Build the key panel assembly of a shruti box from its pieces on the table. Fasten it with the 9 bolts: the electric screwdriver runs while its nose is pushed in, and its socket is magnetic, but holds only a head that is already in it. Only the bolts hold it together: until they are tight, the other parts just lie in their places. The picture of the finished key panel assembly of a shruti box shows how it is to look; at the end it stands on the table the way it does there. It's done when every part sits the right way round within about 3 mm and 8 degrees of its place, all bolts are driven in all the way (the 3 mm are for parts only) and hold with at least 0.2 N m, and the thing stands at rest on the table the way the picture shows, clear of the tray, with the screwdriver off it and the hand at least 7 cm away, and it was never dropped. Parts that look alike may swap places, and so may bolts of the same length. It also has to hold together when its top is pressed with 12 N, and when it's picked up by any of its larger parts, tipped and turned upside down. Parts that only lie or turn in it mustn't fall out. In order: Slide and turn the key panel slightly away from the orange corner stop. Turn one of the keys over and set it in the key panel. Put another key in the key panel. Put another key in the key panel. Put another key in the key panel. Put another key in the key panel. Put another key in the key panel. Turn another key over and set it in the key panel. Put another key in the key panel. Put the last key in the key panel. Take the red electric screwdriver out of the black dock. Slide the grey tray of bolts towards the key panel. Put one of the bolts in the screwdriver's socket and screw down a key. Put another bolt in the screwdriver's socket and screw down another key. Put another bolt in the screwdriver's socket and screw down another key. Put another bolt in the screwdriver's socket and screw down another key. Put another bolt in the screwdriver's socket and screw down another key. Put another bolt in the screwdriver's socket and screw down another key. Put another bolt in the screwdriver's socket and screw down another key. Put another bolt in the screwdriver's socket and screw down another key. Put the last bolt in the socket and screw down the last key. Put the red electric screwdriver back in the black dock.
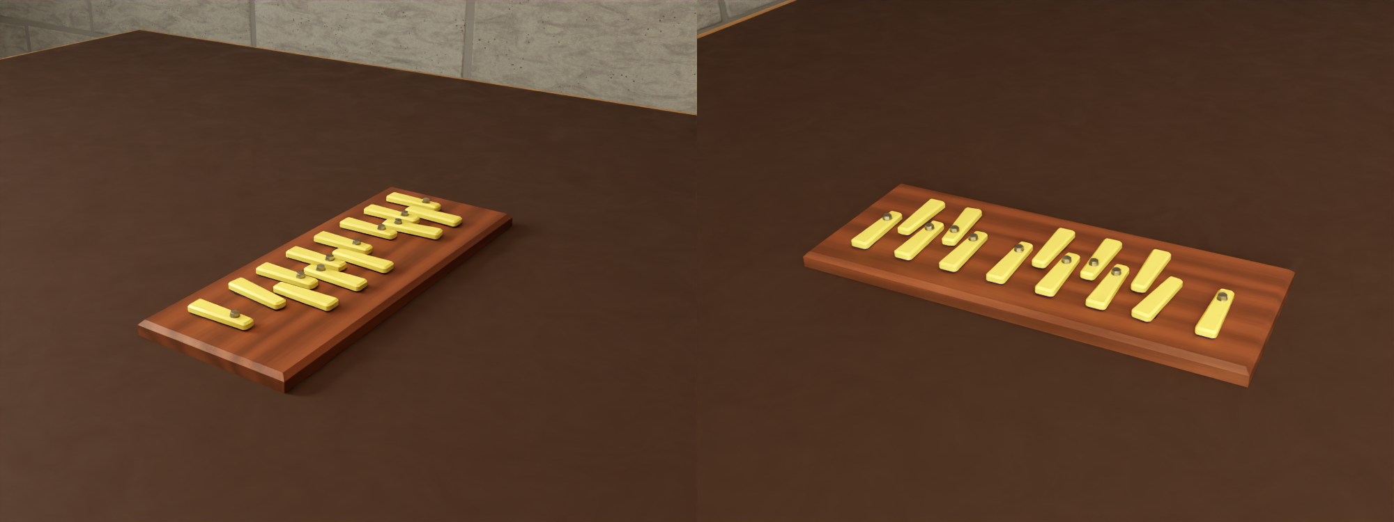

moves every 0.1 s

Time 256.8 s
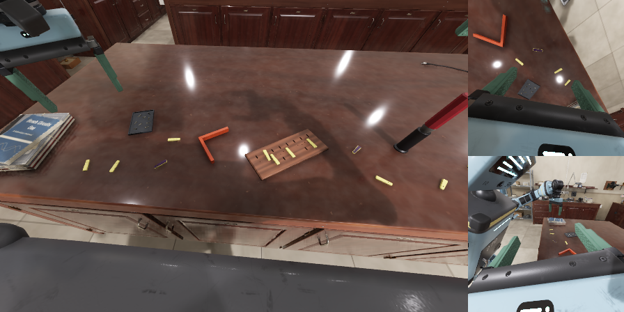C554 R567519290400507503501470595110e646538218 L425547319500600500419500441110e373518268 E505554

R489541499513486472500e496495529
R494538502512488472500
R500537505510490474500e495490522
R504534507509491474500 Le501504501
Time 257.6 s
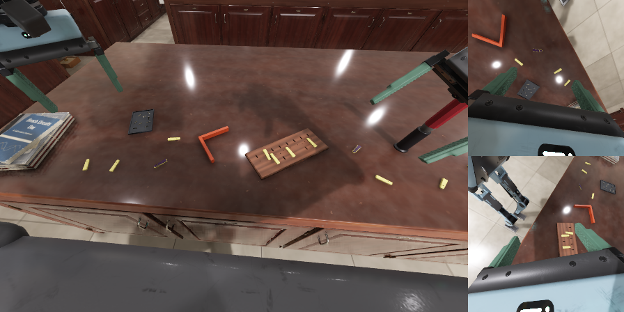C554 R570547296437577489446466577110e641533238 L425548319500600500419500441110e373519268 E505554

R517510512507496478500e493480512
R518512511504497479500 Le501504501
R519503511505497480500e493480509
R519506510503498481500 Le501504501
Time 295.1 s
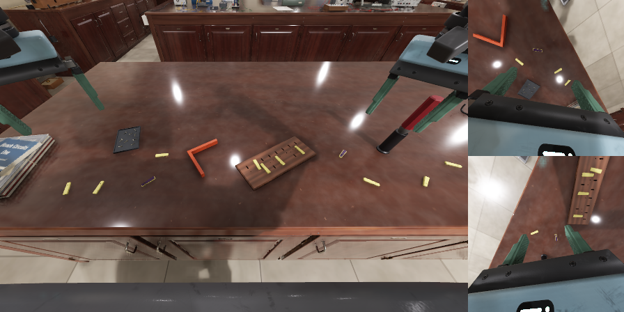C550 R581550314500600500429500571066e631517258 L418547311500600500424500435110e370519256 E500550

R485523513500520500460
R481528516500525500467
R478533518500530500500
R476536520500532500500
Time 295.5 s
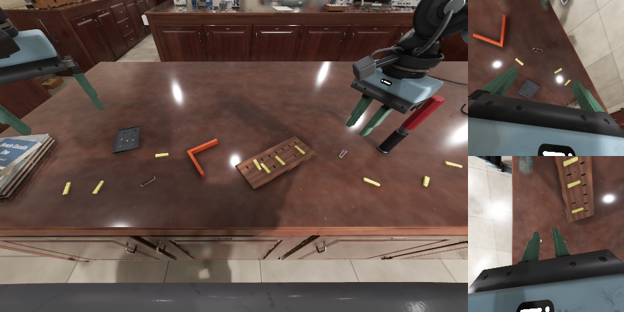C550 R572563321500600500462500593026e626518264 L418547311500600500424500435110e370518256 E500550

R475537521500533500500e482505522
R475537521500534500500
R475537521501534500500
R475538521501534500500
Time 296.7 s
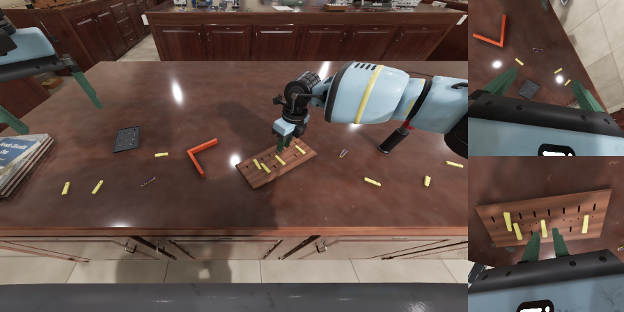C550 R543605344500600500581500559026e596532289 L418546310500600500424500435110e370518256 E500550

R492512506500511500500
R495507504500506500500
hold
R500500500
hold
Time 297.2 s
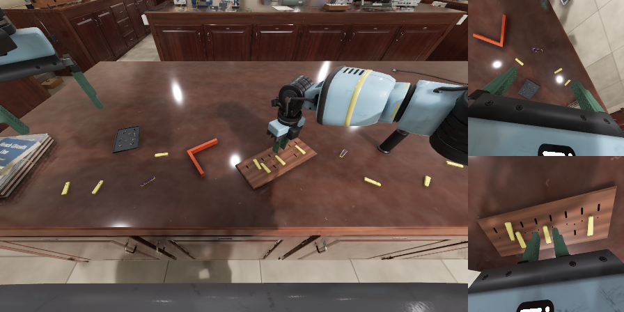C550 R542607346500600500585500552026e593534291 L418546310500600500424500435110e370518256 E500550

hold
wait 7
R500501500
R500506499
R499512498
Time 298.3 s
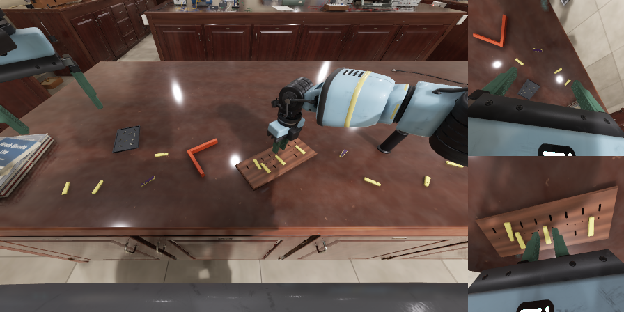C550 R542609345500600500585500553026e593535291 L418546310500600500424500435110e370518256 E500550

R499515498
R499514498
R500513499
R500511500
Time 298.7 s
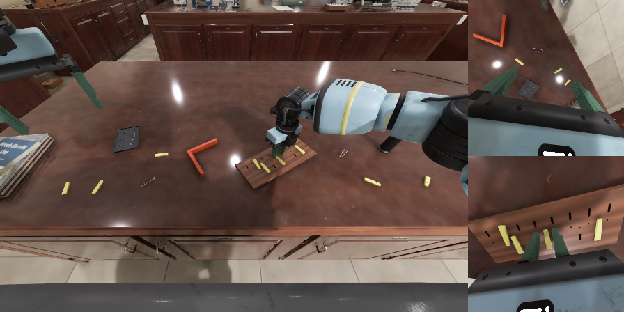C550 R542614345500600500585500553026e593538291 L418546310500600500424500435110e370518256 E500550

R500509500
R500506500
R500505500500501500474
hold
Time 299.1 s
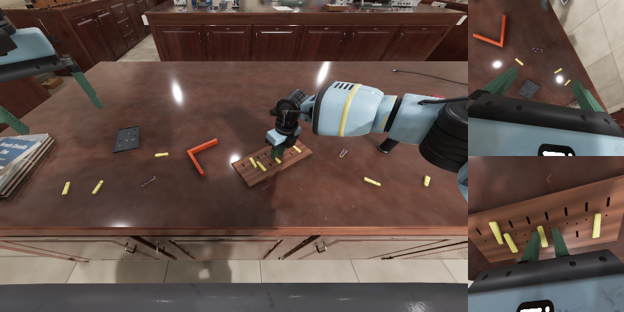C550 R541616345499600500585501552019e592539291 L418546310500600500424500435110e371518256 E500550

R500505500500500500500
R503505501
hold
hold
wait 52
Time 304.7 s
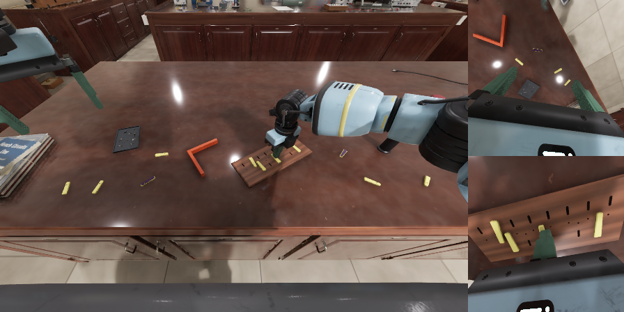C550 R541616345499600500585501552000e592539291 L418546310500600500424500435110e371518256 E500550

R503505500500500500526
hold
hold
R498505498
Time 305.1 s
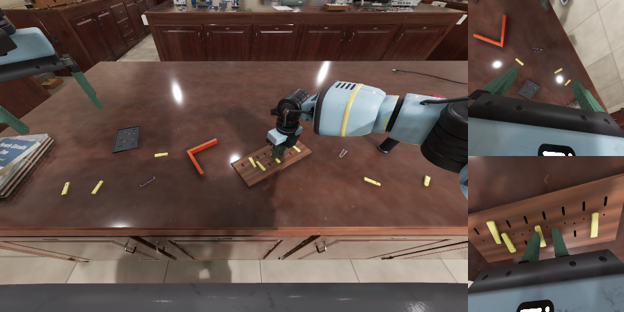C550 R542616345499600500585500552025e593539291 L418546310500600500424500435110e370518256 E500550

R497503498
R498496498e498494500
R498488499
R497480502
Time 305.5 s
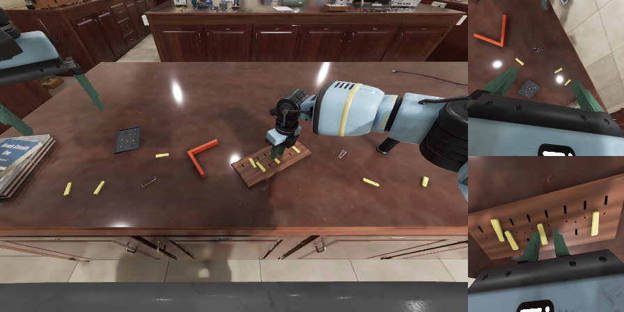C550 R541616345499600500585501552026e592538291 L418548311500600500424500435110e370518256 E500550

R496481503
R493484506
R492493506
R495498504
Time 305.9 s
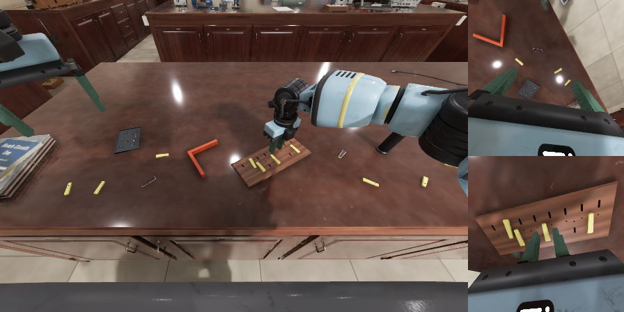C550 R539609347499600500585501552026e590536292 L418548311500600500424500435110e370519256 E500550

hold
hold
hold
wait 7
R500501500
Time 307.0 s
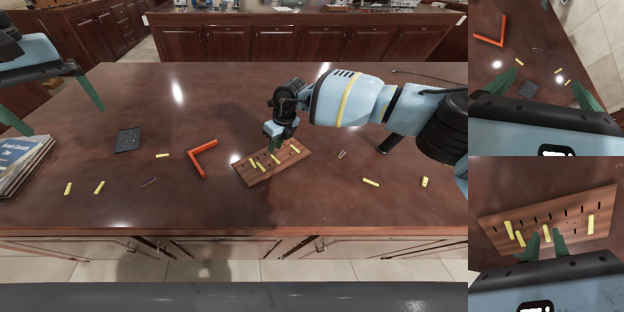C550 R538609348499600500585501552026e589536292 L418548311500600500424500435110e370519256 E500550

R499505500
R499510500
R499514500
R499515500
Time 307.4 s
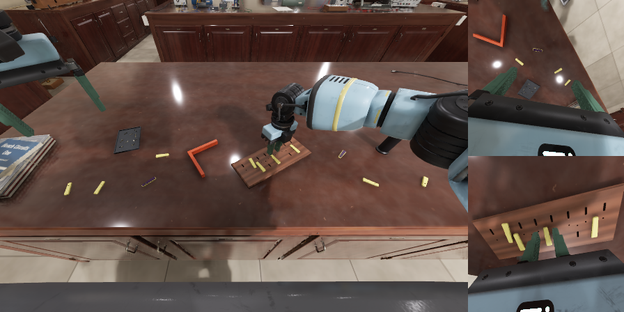C550 R538614347499600500585501552026e589538293 L418548311500600500424500435110e370519256 E500550

R499514500
R499512500
R500509500
R500507500
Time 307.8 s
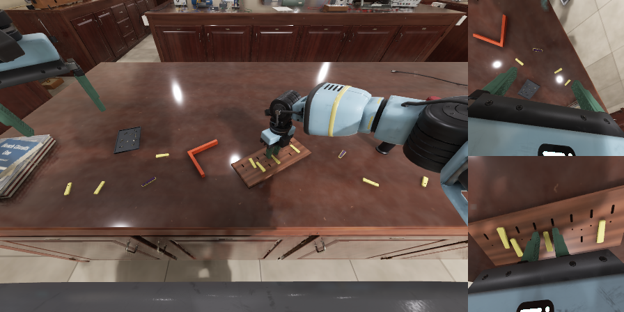C550 R538618347499600500585501552026e588541293 L418548311500600500424500435110e370519256 E500550

hold
hold
R499500500500500500474
hold
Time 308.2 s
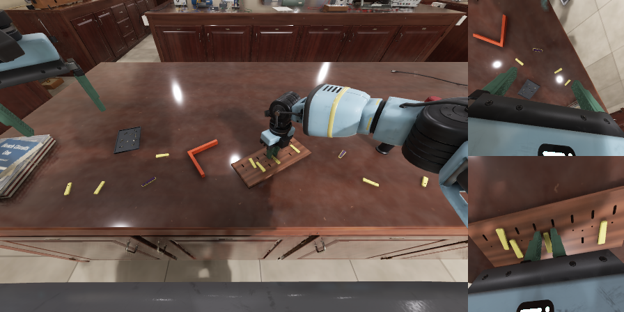C550 R537619348499600500585501552012e588542293 L418548311500600500424500435110e370519256 E500550

R500500500
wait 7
R500499499
R501497498500502500500
R502496495500505500500
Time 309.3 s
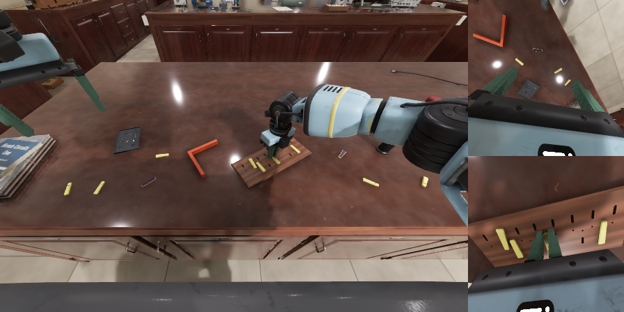C550 R537619347499600500585501552010e588542293 L418548311500600500424500435110e370519256 E500550

R503496490500509500500
R505496486500512500500
R507497482500516500500
R507498479500518500500
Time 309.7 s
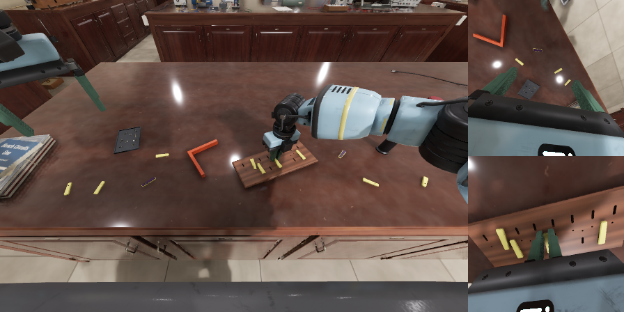C550 R540618341499600500594500535010e594539291 L418548311500600500424500435110e370519256 E500550

R506499479499517500500e515492494
R506499481499516500500
R505499484500514500500
R504499488500511499500
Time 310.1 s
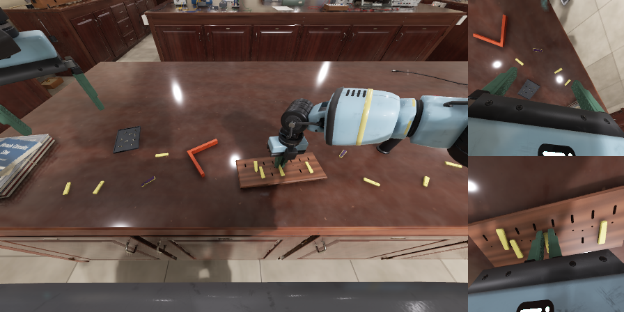C550 R542617333499600500599501511010e600536288 L418547311500600500424500435110e370519256 E500550

R503501491500507499500
R502501494500504500500
hold
R500499499499501500500
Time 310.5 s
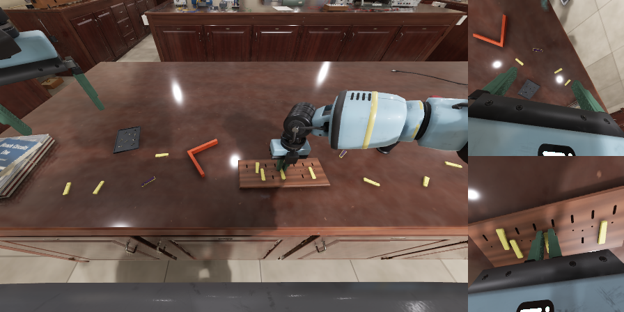C550 R543617330500600500600500504010e602536287 L418547311500600500424500435110e370519256 E500550

hold
hold
hold
R500500500
R500501500
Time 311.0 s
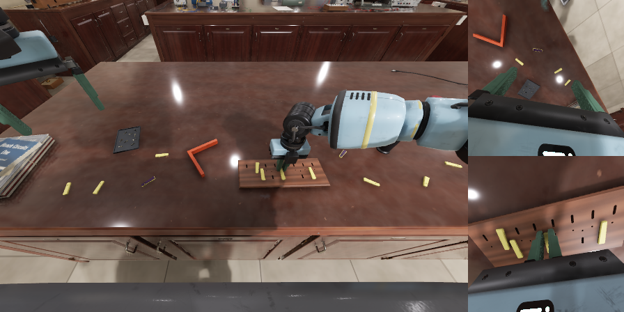C550 R543617330500600500600500503010e601536287 L418547311500600500424500435110e370519256 E500550

R500502500
R500502500
R500502500
hold
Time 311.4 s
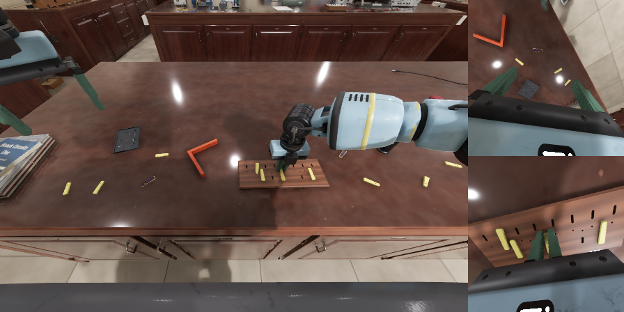C550 R543618330500600500600500503010e601536287 L418547311500600500424500435110e370519256 E500550

R500499500
hold
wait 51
R500500500500500500514
hold
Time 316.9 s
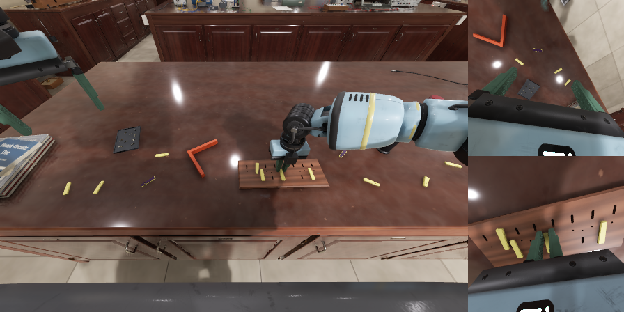C550 R543618330500600500600500503020e601536287 L418547311500600500424500435110e370519256 E500550

hold
hold
R500499500 L500501500500500500460
R500494500 L501508501500500500460
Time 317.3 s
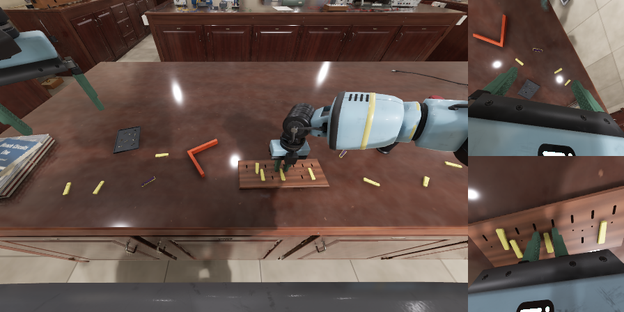C550 R543618330500600500600500503024e601536287 L418547311500600500424500435109e370519256 E500550

R501487499 L502516502500499500464
R506481495 L503525503
R512478490500500500506 L504533504500499500500
R521479483 L505541505500498500500
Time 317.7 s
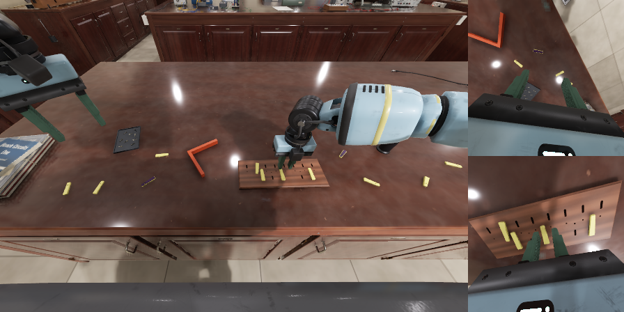C550 R546610328500600500600500503025e605532285 L419558312500600500425500434066e370523256 E500550

R529482476500500500500 L505547506e498514502
R533484472 L506551506500498500500
R534485471 L507551506500498500500
R535487471 L507552506500498500500
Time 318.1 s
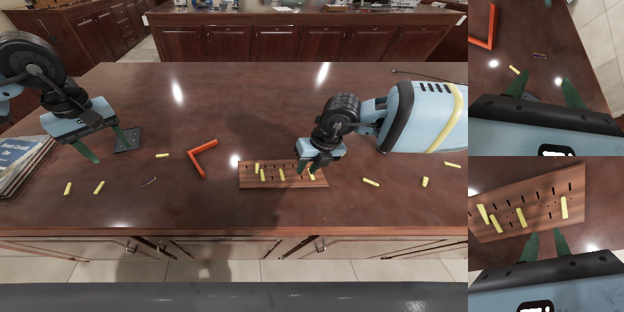C550 R559604317500600500600500503030e620529274 L422580315500600499427499431066e370530259 E500550

R535486471 L506551506501498500500
R534487471 L506547505501498500500e504514507
R532487473 L506542505
R529489477 L504535504500498500500
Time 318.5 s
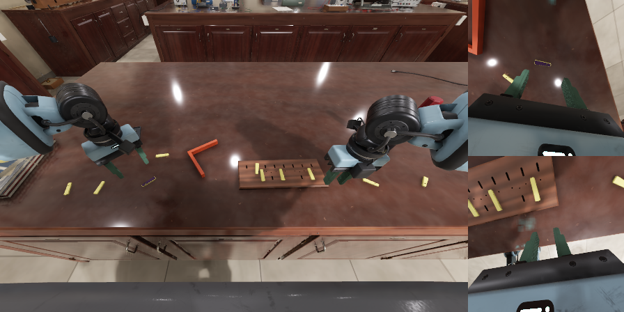C550 R572599306500600500600500503030e634529258 L424599317500600500429500430066e371537262 E500550

R524491480 L503529503
R518492485 L502521503
R513495489 L501515502
R507498494 L501509501
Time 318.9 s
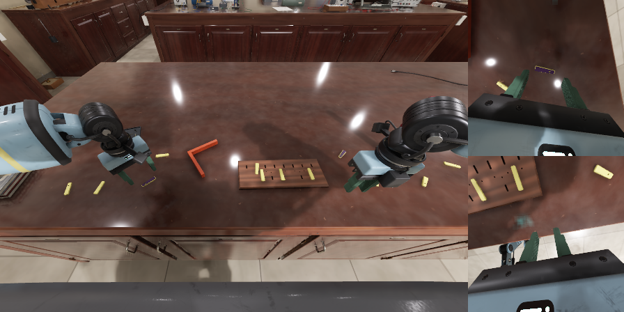C550 R582595298500600500600500503030e640531247 L425610318500600500430499429066e373541264 E500550

L501503501
hold
hold
hold
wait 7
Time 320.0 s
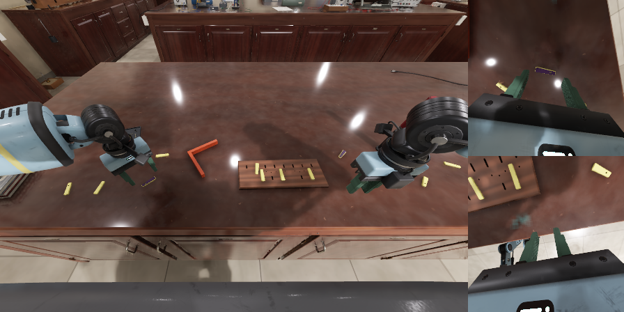C550 R583595297500600500600500503030e640531246 L425612318500600500430500429066e373542264 E500550

L499504500500499500500
L499510500
L499514501
L500516501
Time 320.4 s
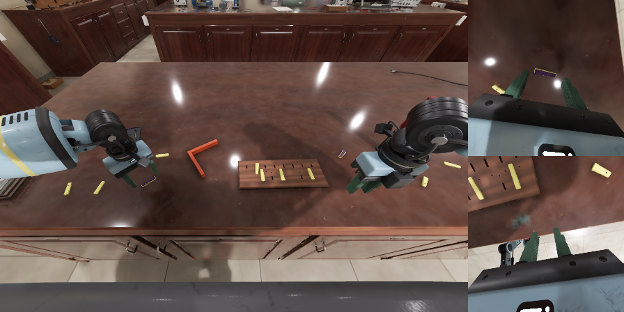C550 R583595297500600500600500503030e640531246 L425616319500600500431500428066e373543264 E500550

L500515501
L500513500e501502502
Re500498500 L500510500
L500507500
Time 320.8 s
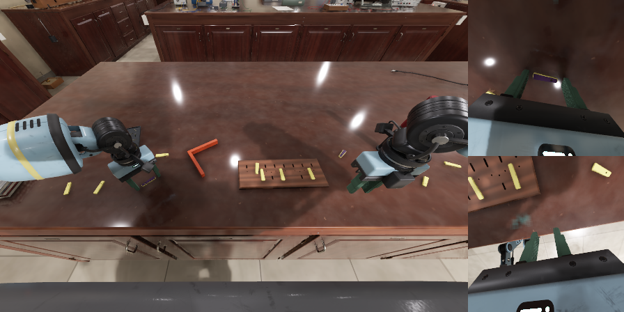C550 R583594297500600500600500503030e640531246 L425621318500600500431499428066e374544265 E500550

hold
L500504499
R500499500 L500500500500500500495
hold
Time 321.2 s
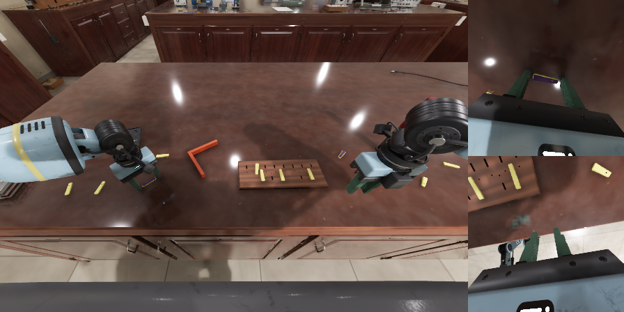C550 R583595297500600500600500503030e640531247 L425623319500600500431500428061e375545266 E500550

L500500500500500500495
hold
L500500500500500500495
hold
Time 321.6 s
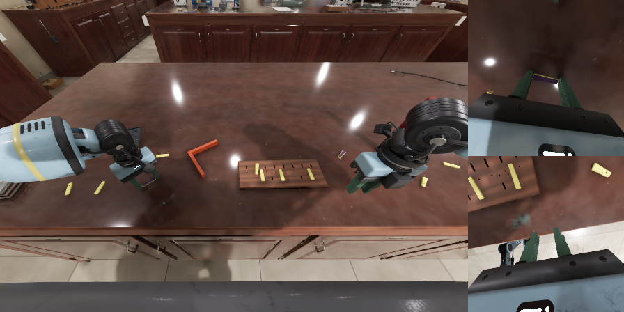C550 R583595297500600500600500503030e640531246 L425623319500600500431500428051e375545266 E500550

L500500500500500500495
hold
hold
hold
L500500500500500500495
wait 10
R498500501500499501496 L500497500
R495499502500496504500 L500490500
